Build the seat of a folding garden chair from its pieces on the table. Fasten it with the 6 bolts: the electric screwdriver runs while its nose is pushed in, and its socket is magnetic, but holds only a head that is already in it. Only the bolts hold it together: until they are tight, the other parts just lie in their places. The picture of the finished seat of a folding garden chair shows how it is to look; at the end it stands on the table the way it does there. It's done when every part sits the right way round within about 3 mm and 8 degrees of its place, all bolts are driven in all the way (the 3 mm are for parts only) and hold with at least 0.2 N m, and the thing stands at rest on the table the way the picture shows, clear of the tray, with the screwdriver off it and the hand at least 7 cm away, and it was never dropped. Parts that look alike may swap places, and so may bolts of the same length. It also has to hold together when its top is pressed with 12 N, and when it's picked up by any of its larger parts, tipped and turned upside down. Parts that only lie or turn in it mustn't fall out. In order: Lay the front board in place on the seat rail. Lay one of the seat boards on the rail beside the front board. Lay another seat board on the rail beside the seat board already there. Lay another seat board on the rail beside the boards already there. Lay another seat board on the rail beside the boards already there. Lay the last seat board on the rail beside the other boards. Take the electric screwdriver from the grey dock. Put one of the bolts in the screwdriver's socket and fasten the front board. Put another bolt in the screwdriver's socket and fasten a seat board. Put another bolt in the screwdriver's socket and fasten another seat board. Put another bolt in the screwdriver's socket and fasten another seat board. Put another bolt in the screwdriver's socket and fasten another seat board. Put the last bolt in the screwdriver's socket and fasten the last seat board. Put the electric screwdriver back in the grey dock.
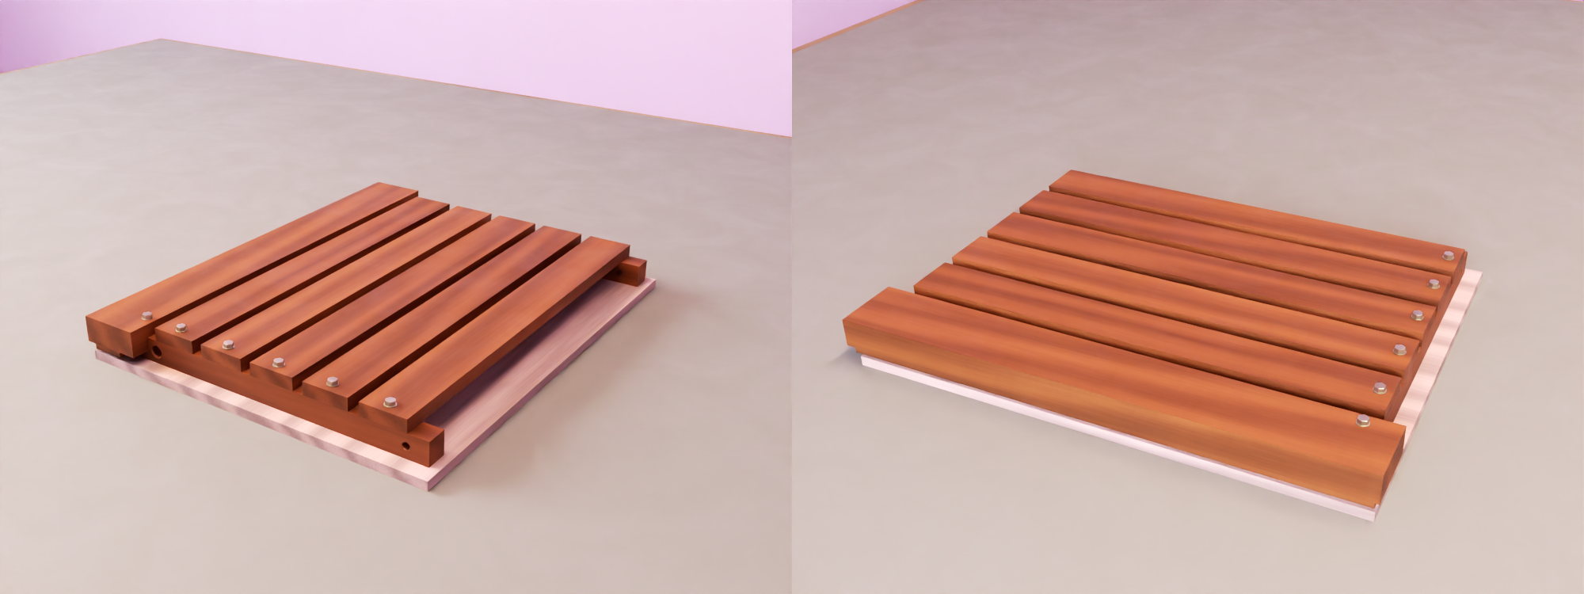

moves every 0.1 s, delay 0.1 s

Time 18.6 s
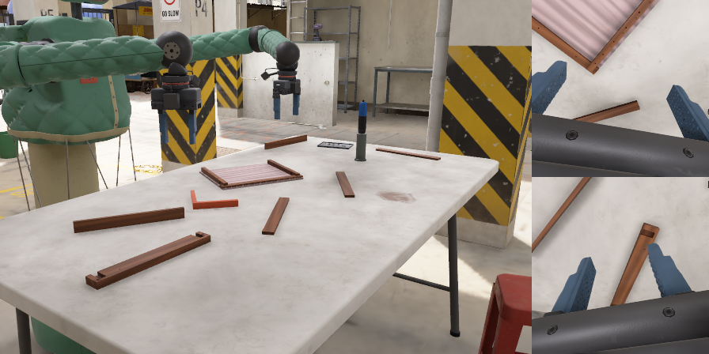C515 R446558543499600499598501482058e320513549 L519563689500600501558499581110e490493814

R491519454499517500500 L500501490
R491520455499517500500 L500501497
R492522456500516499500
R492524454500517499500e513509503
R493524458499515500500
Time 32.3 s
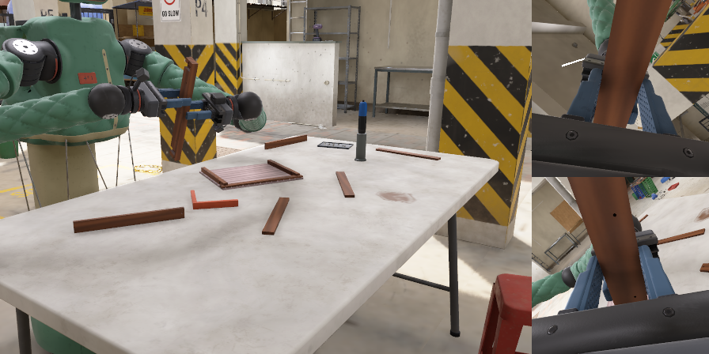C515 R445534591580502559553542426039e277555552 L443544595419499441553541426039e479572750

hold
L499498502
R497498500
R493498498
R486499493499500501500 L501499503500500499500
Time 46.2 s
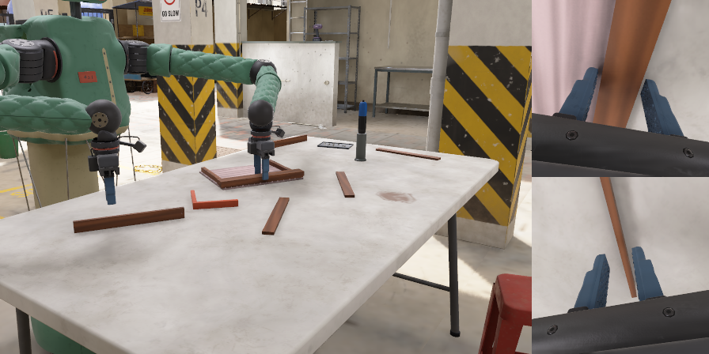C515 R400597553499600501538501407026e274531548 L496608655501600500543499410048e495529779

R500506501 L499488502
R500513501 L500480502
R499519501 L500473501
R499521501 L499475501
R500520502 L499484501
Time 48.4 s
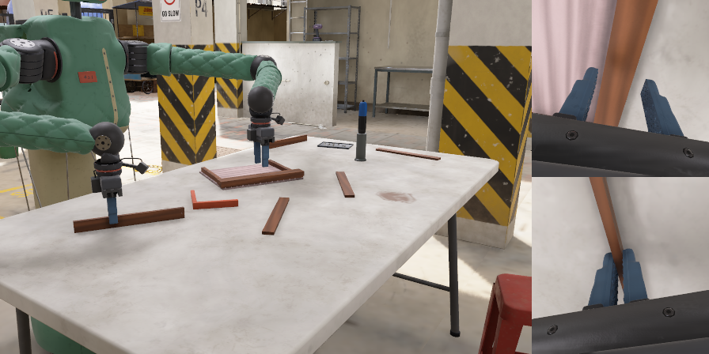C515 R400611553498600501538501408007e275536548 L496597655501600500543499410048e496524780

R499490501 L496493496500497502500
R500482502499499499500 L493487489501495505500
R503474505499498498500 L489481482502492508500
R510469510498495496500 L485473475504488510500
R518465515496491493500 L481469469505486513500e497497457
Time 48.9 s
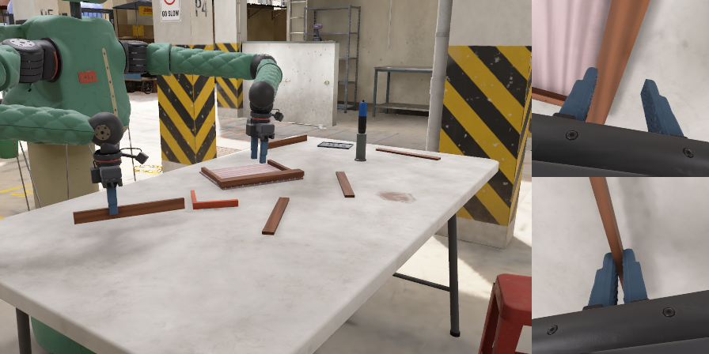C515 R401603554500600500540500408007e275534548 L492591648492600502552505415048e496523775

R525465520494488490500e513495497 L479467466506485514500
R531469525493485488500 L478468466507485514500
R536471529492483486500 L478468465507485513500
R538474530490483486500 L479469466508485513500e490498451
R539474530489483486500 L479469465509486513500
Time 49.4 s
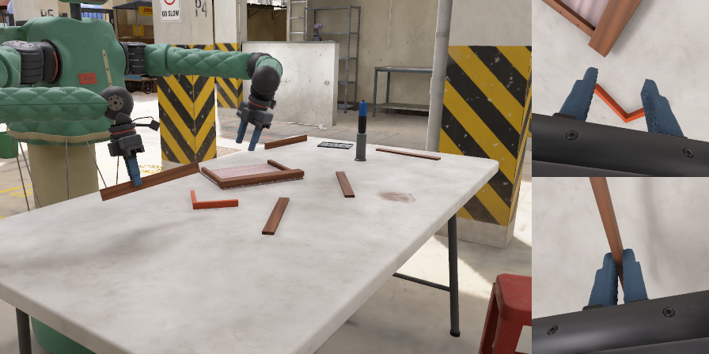C515 R416587565521597490559479422007e279531547 L482575630467594508568529433048e494521755

R538474530488483487500 L479470465510486513500
R538475531487484487500e528501499 L478473466510486513500e484502450
R537477531486485488500 L479475468510487513500
R537478532485485488500 L479479470510489511500
R537479532485485488500 L480487475509491509500e483505460
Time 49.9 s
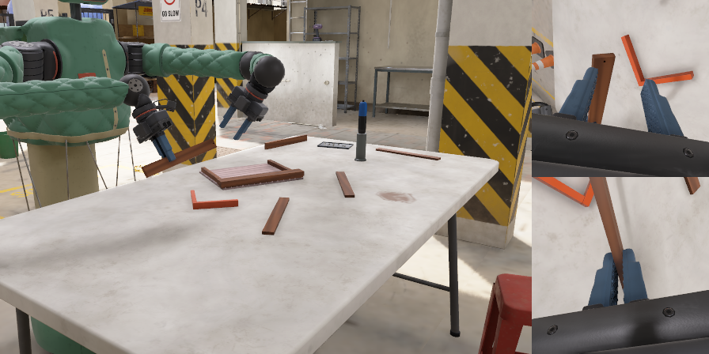C515 R436576581547586479571449451007e291531546 L471561611443581513572557459048e487519732

R534481529485486489500e530505503 L482495483507493507500
R528484526486488491500 L485501491504495504500e490509480
R522485522489491492500 L487503497502498502500
R515494516492494495500 L491507502
R509496509495497497500 L495504502
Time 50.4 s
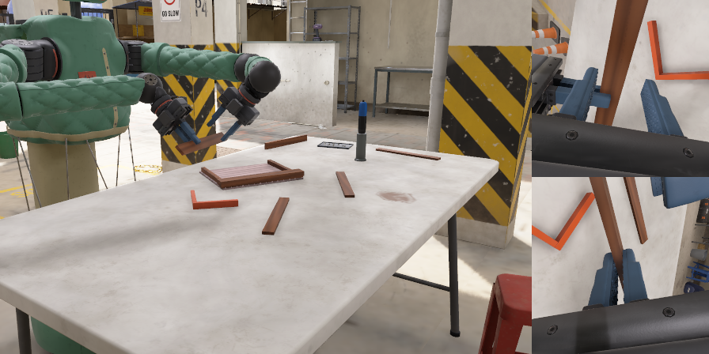C515 R451568594566570472568429481007e305532547 L463561604435574516569567472048e483520722

hold
R500498502
hold
hold
hold
L499499502
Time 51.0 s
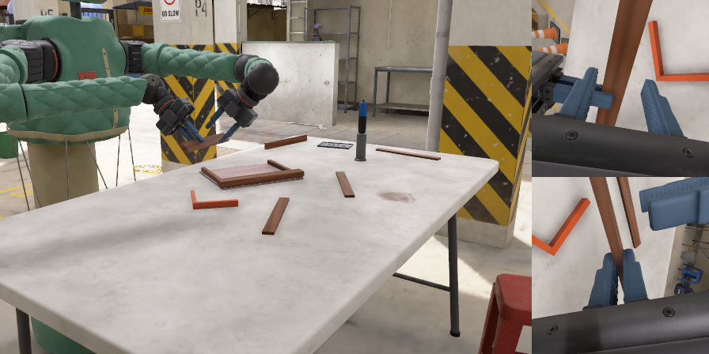C515 R453568595567568471567427484007e307533548 L463562604435574516569567472048e483521722

L497502503
L493505503
L490508504
L488509504499500501500
L490508504
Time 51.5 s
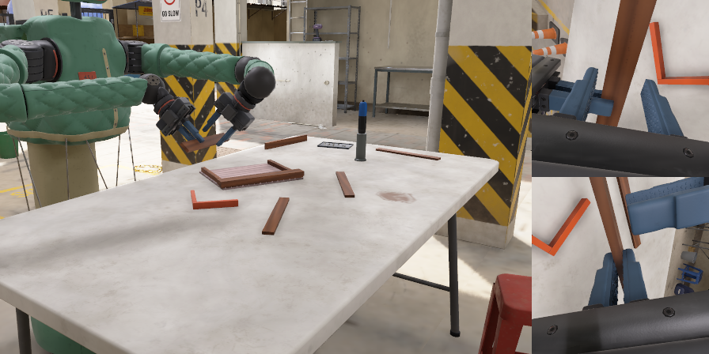C515 R453568595567568471567427484007e307533548 L460565605435574515569566471048e483523723

L492506503
hold
L498500502
L499499502500500500475
hold
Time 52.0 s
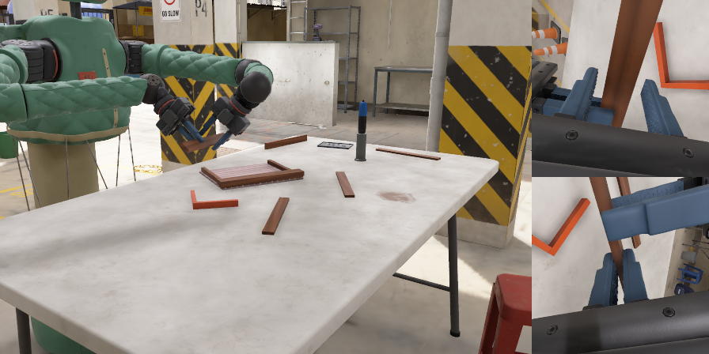C515 R453568595567568471567427484007e307533548 L457568605434574515568567471048e484526724

hold
hold
hold
hold
L500498501500500500492
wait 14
R500498501500500500515
hold
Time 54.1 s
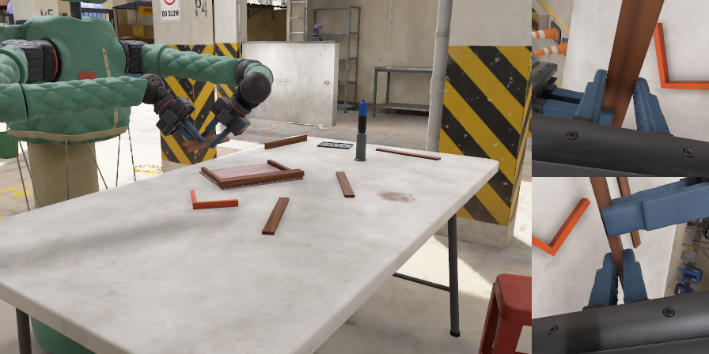C515 R453568595567568471567427483007e307533548 L457568605434574515568567471030e484526724

hold
hold
R499498502
R497496503
R493492505 L500498502
R487485507 L501499504499500499500
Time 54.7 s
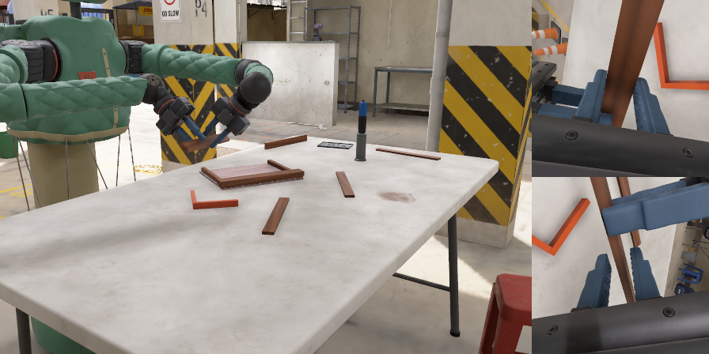C515 R452567595567568471567427483022e307532548 L457568605434574515568567471030e484526724

R480478510 L502499508497501498500
R474472512 L506501515494504495500e505498510
R471469515e486488497 L510504523491506492500
R474472513 L515506532488508490500
R479475511 L519507539486511487500
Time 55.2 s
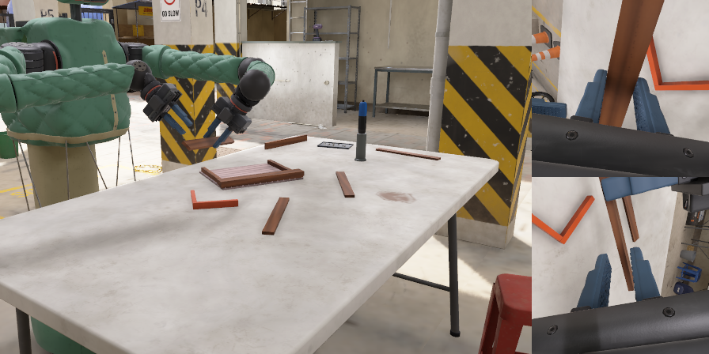C515 R441556600567568471567427483022e300528546 L459569611440579512571559463030e487524732

R485486508 L521513543485513485500
R491491505 L522513543485514484500e512499547
R496496502 L523514543487514483500
L524514544487514482500
L522515544489515483500e505500548
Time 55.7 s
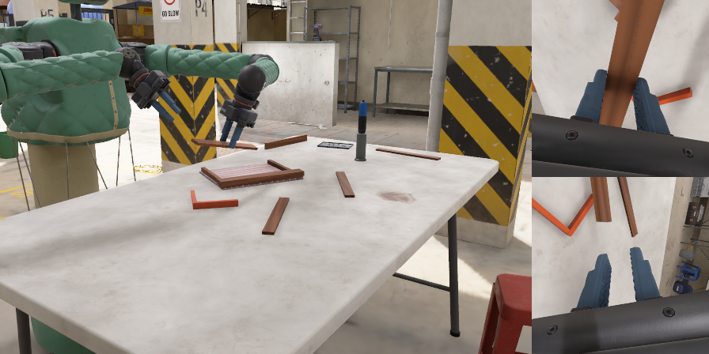C515 R434549603567568471567427483022e296524546 L470576632466594500571525434030e494522759

R500498502 L523517545490515482500
L521519542491515482500
L519523539492514483500
L516521532494512485500e498505534
L513520526496509488500
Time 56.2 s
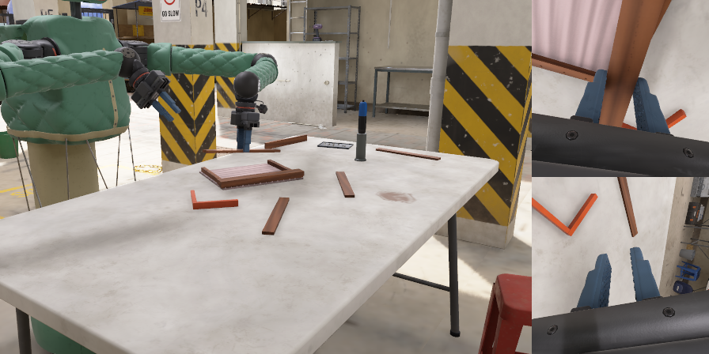C515 R434549603567568471567427483022e296524546 L481586655496599487553491416030e495522787

L507516516497506492500
L503513508
L501508504
L501504502500500499500
hold
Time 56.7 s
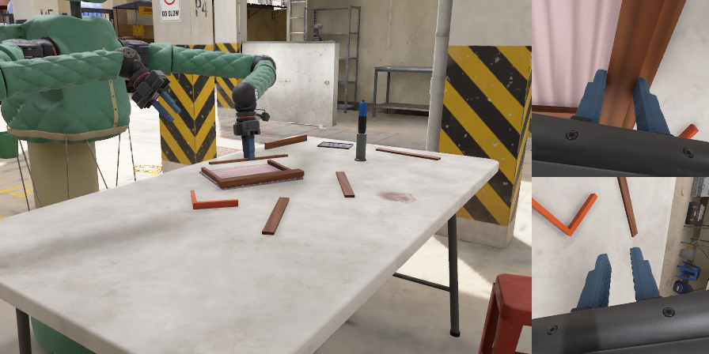C515 R434549603567568471567427483022e296523546 L485595662507598483543481412030e494525796

L499499501500500500500
hold
hold
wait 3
L501501501
L506507503
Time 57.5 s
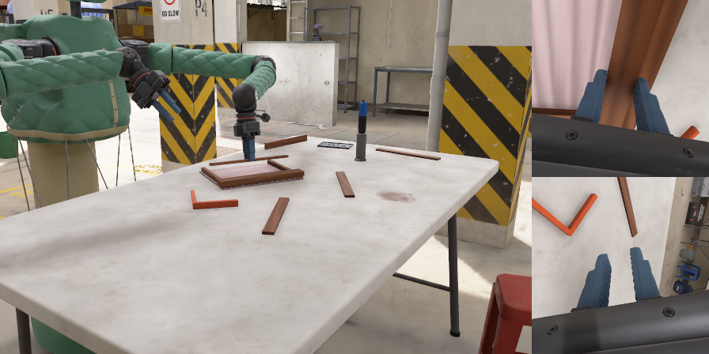C515 R434549603567568471567427483022e296523546 L485595663508598483543481412030e494525796

L510514505
L512520507
L511520506
L506515504
L502510501
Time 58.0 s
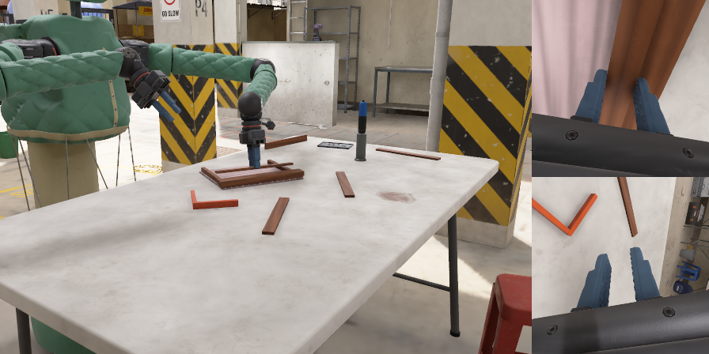C515 R435549603567568471567427483022e296523546 L490604665507598483543481411030e494529798

L500504500
L499501500
hold
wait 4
L499499500500500500514
L499499500500500500510
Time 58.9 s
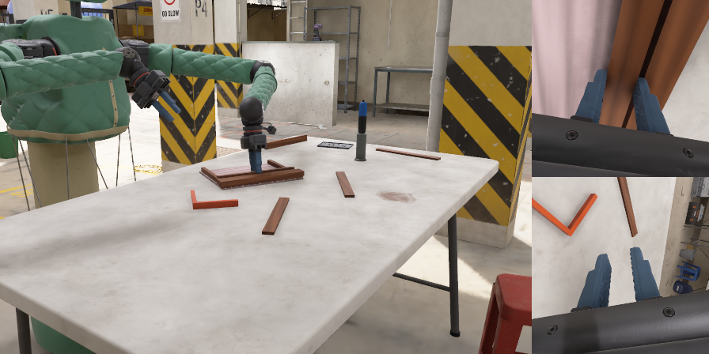C515 R434549603567568471567427483022e296523546 L491607665508598483543481411030e494530798

hold
hold
hold
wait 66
L500497501
L500494501
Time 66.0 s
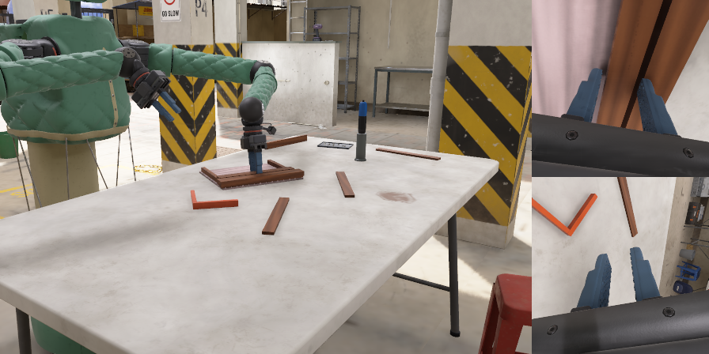C515 R434549603567568471567427483022e296523546 L491607665508598483543481411040e494530798

L499489501
L499484501
L499481501e502492496
L499479501
L499481501
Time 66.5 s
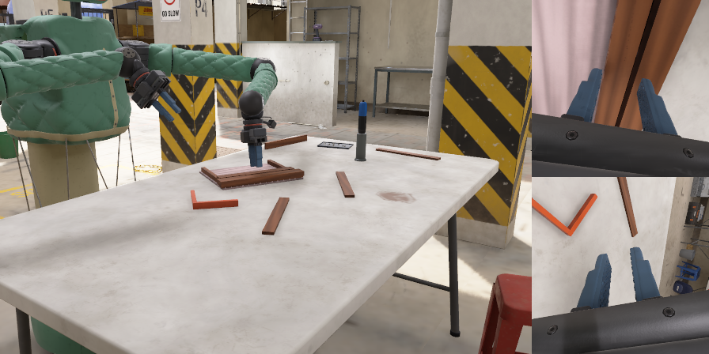C515 R434549603567568471567427483022e296524546 L491601665508598483543481411040e494527799

L500486501
L500492501
hold
hold
hold
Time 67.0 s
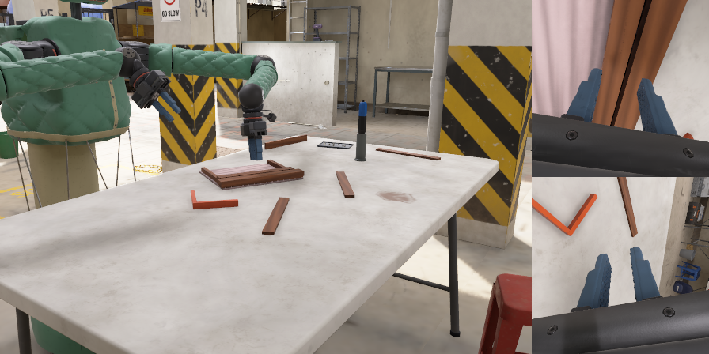C515 R435549603567568471567427483022e296524546 L491596665508598483543481411040e494525799

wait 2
B502506502
B506516506
B510526509
B514536513
B517546516
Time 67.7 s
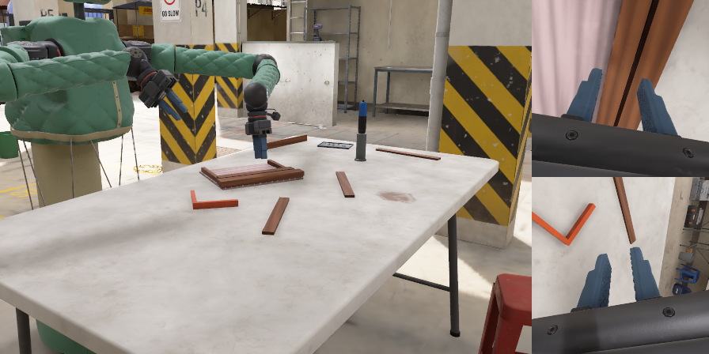C515 R441549608568568472567427484022e305524549 L497595671508598483544481412040e499525806

B519553519
B521559521
B523561522
B524564523
B522561523
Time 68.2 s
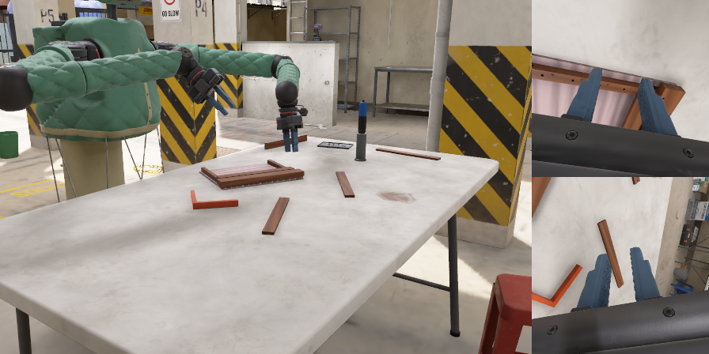C515 R475549635569568477568427489022e343524567 L527595702509598484550481415040e518525836

B521560522
B520554520
B517546517
B513536514
B510527510
